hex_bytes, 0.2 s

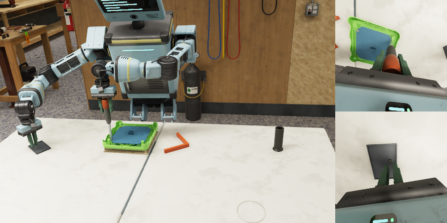R -746 834 1481, 0 100 -1, -60 -1 -80, 12. L -339 656 1459, 1 100 -2, -99 1 14, 35. Base. Camera 868, -3 42 91, 100 7 0

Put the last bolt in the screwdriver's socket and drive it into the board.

800800800800800800E408028027E9800800800FEF800800800
